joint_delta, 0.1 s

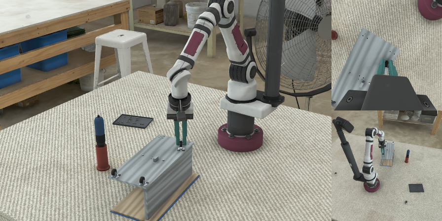R joints -1 25 105 -25 68 132, 352 -18 150, -14 -9 -99, -56 83 0, 9. Camera 1475 824 887, -71 -57 -41, -61 79 -3

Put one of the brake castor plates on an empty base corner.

R500496499498506497491
